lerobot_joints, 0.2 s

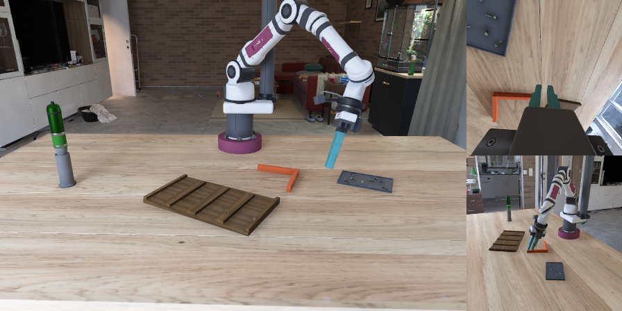R joints -42 46 85 -44 63 -40, 404 244 91, 23 -29 -93, 96 -9 27, 12. Camera 1231 17 410, -94 -3 -34, -3 100 0
{"j1.pos": -42.1, "j2.pos": 46.1, "j3.pos": 84.6, "j4.pos": -44.3, "j5.pos": 63.2, "j6.pos": -40.3, "grip.pos": 15}

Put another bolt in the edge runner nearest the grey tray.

{"j1.pos": -43.3, "j2.pos": 45.2, "j3.pos": 85.4, "j4.pos": -35.4, "j5.pos": 58.4, "j6.pos": -36.1, "grip.pos": 28}
